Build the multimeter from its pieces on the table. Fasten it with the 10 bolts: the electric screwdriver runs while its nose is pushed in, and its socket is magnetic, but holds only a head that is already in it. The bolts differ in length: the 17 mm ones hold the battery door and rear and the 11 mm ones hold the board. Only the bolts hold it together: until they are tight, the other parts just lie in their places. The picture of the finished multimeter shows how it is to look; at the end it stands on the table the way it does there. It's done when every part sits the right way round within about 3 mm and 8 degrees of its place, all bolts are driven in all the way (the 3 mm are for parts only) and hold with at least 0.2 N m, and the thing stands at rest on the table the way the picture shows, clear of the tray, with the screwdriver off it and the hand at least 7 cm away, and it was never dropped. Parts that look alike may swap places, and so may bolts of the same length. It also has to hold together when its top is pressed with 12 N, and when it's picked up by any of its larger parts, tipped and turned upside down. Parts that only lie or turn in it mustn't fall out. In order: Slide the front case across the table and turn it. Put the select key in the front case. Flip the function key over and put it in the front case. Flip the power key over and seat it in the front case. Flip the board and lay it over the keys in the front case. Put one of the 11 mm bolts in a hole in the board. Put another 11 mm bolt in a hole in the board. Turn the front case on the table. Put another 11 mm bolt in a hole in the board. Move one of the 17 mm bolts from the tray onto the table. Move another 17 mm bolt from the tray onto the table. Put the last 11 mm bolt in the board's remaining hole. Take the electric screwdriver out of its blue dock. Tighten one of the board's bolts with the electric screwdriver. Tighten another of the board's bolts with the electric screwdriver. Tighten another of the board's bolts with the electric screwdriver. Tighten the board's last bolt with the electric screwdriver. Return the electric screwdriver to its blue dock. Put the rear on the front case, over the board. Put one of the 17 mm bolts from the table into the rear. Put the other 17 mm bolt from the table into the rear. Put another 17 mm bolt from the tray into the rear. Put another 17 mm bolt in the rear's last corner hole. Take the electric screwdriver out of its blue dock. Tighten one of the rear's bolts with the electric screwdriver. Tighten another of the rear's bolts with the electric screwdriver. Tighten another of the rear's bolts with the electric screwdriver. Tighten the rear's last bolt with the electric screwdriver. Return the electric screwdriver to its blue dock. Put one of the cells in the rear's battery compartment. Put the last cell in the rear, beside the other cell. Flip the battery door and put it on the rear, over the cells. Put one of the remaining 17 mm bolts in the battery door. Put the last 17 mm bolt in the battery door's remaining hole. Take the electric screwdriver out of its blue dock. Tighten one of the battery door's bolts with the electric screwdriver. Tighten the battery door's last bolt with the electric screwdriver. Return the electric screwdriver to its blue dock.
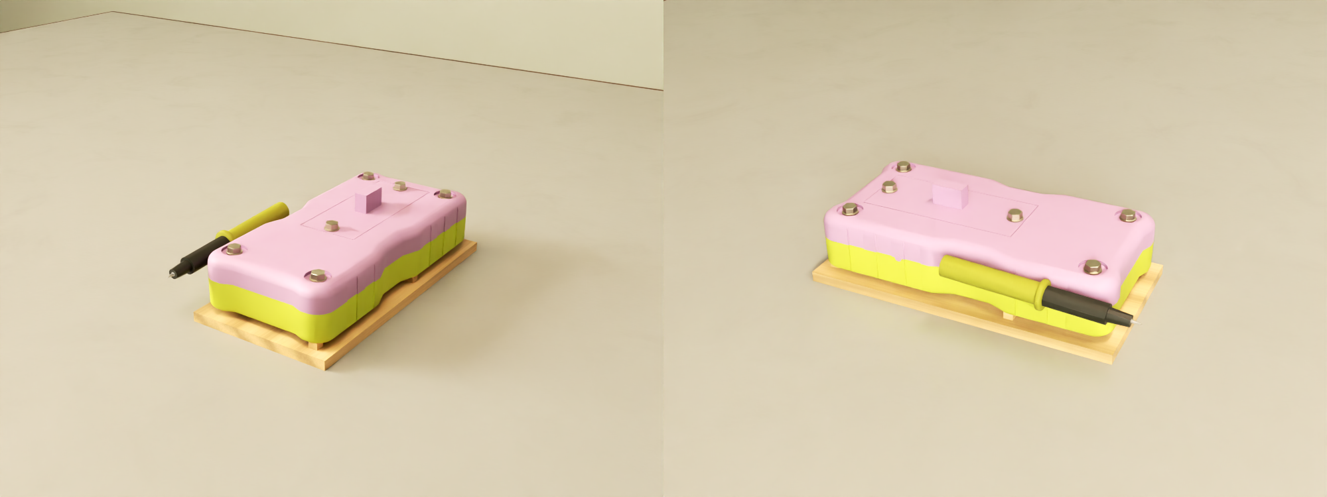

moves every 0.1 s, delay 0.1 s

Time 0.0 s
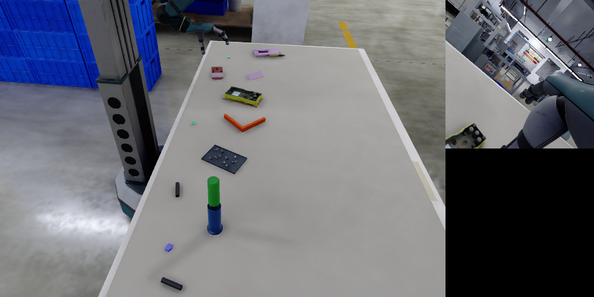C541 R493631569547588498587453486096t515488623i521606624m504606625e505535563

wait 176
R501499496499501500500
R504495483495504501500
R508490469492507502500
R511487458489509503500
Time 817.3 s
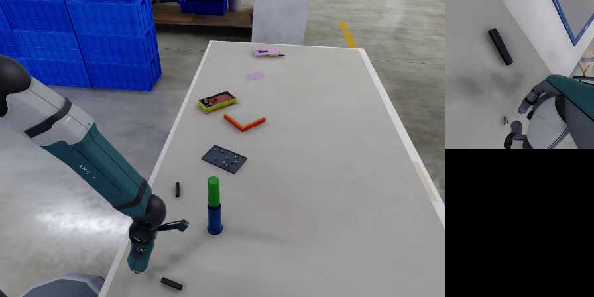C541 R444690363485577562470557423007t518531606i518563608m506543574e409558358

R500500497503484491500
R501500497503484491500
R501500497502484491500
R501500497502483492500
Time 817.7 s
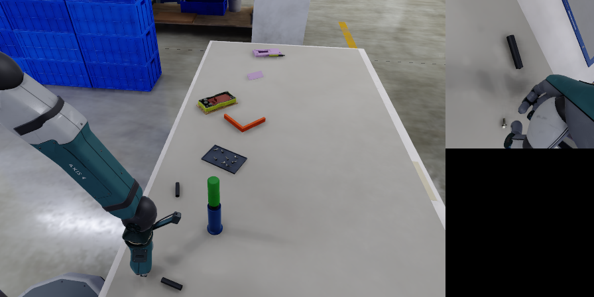C541 R445690361480576562497563422007t518531606i518563608m506543574e408556357

R501500497501483492500
R502501497500483491500
R501501498500483491500
R501500498499483492500
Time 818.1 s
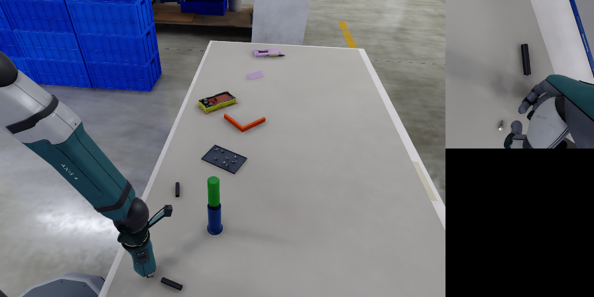C541 R445691360474578557523563426007t518531606i518563608m506543574e407554356

R501499498499483492500
R501500498498483492500
R500500498498483492500
R501500498498483493500
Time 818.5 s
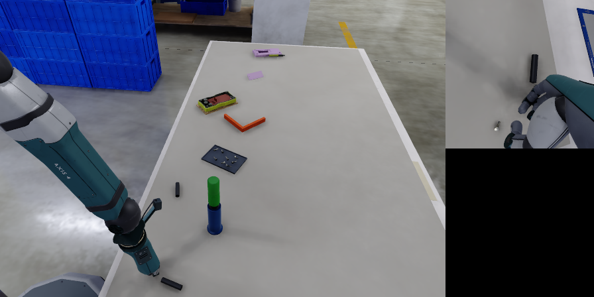C541 R445691359470582549548557434007t518531606i518563608m506543574e406552356

R501499498497484493500
R501499498497484492500
R500500498496483492500
R500500499496483493500
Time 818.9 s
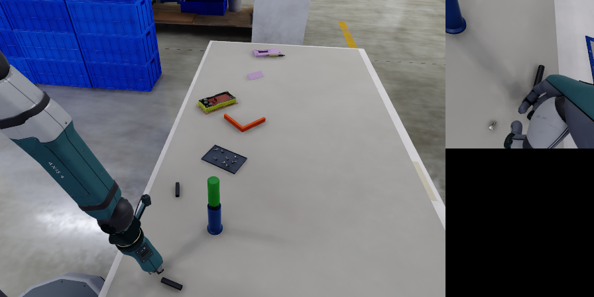C541 R446691357469587538568549446007t518531606i518563608m506543575e405550356

R500500499495483493500
R500500499495483493500
R500500499494484493500
R500500499494484493500
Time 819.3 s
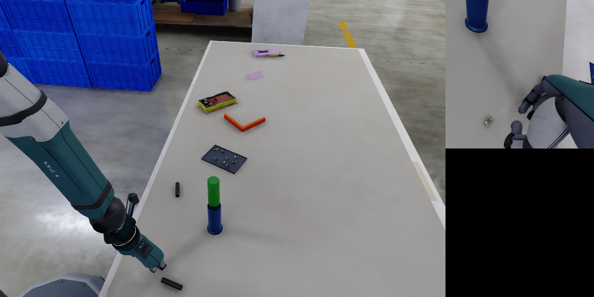C541 R446691356470592526583539460007t518531606i518563608m506543575e404549356

R500500499494484493500
R500500499493484493500
R499500499493484493500
R499500499492484493500
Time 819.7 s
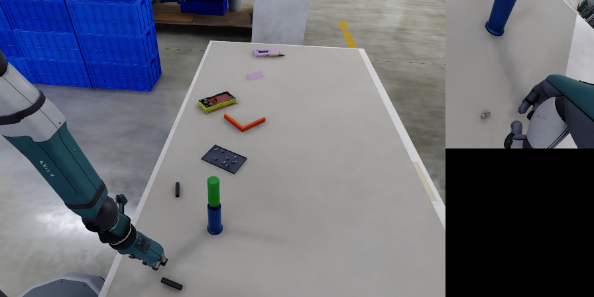C541 R446691355475596510594527477007t518531606i518563608m506543575e404549357

R499500499492485494500
R500500499493487495500
R500501500494490496500
hold
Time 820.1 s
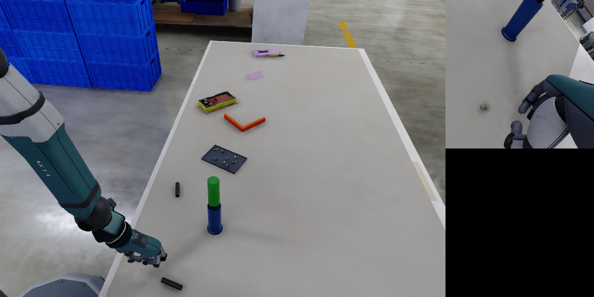C541 R446691354484598493599516498007t518531606i518563608m506543575e404549357

R500500500
R500499500500500500500
hold
R500500500
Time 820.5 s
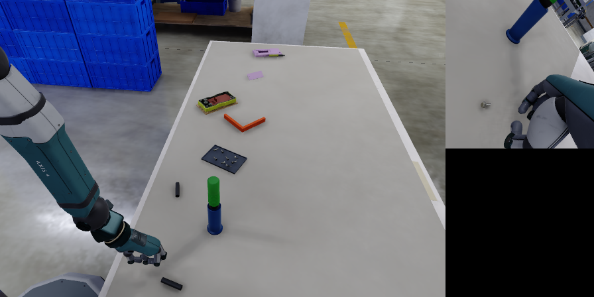C541 R446691354486598490599514503007t518531606i518563608m506543575e405549358

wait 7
R500500501499498499500
R499500502497495496500
R498500504495491494500
R498500506493488492500
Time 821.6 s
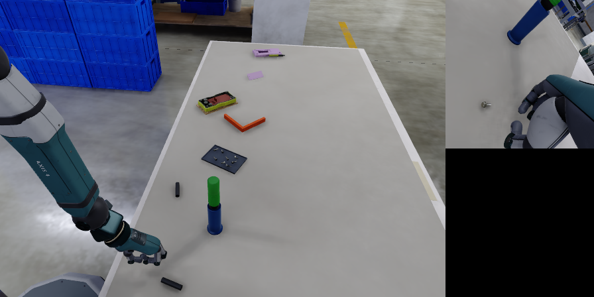C541 R446691354489599487599512506007t518531606i518563608m506543575e405549358

R498501507491487491500t500499500i500499500
R497502507491486490500t500501499i500497499m500500498
R498502507490487490500t500504499i500495498m500500497
R498501507490487490500t500500501i500501501m500500501
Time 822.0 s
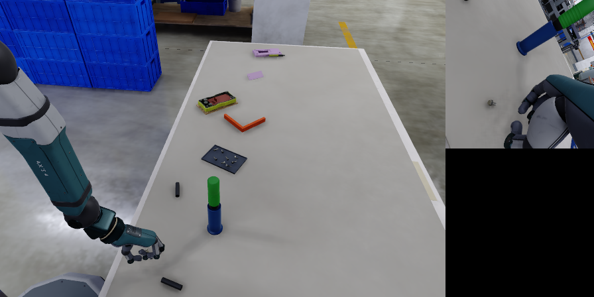C541 R446691356502597477598503520007t518531606i518563608m506543574e406551360

R498501507490487490500i500502501m500500502
R497501507489488490500
R498501506489488490500
R497502507489489490500
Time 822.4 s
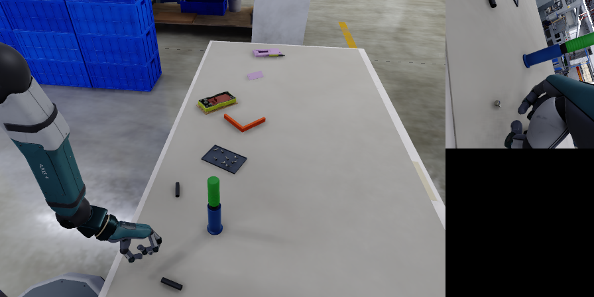C541 R446691358523590463591493541006t518532606i518562608m506543574e408556363

R497503507489489490500
R498503506488489490500
R498502506488490490500
R498502507488490489500
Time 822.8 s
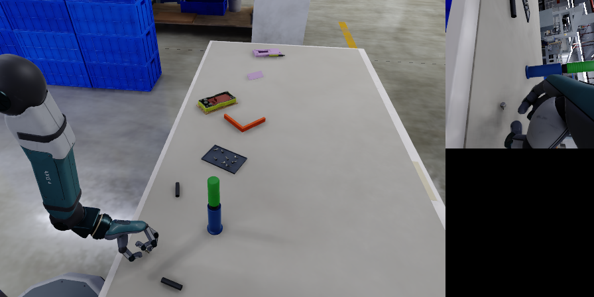C541 R446692361542579454582489556006t518531607i518562608m506543574e411563365

R498503507487491489500
R499503506487491489500
R499502506487492489500
R498503506487492488500
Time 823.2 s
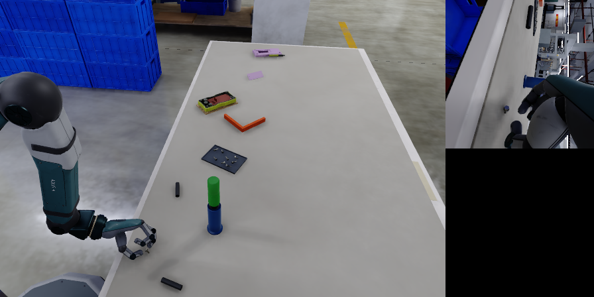C541 R446692363559562448572489569006t518531607i518563608m506543574e414573368

R498505505488494489500
R499510504491496492500
R499511503495497496500
hold
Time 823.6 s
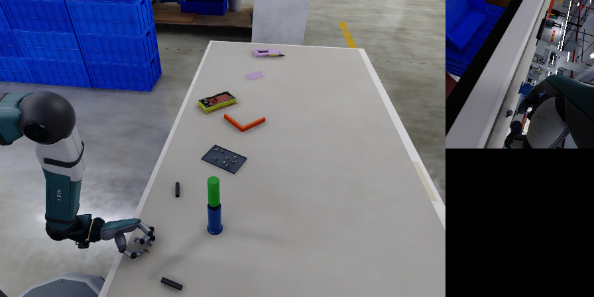C541 R446693365572544446564491577006t518531607i518563608m506543574e415584370

R500502500
hold
R500500500
hold
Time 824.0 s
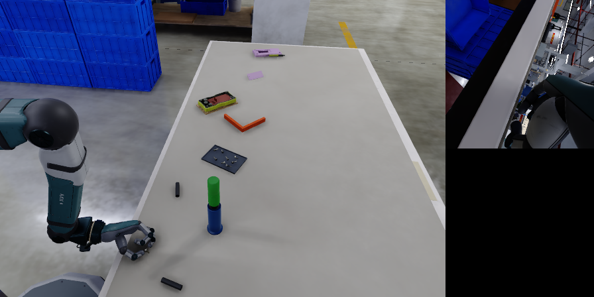C541 R446695365573542446563492577006t518531607i518563608m506543574e415587371

R500501500
R500504500
R500504500
hold
hold
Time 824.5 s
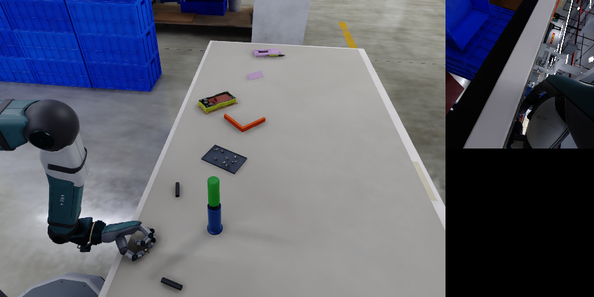C541 R446696365573542446563492577006t516532606i518563608m506543574e415587371

Rt502500500
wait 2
Rt502505500i500495500
hold
Rt501504500i500495500
Rt501503500i500495500
Ri500495500
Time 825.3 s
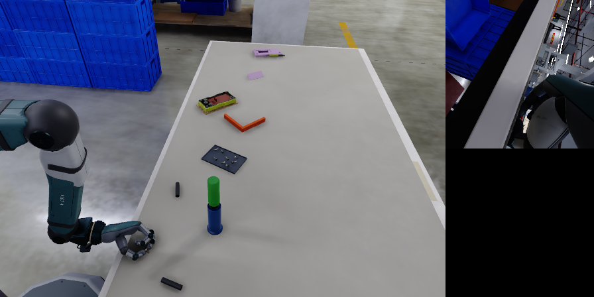C541 R446696365573542446563492577001t516535606i518558608m507543574e415587371

Rt501499500i500499500
Rt501499499i500498498m500500499
Rt502501498i501497497m500500497
hold
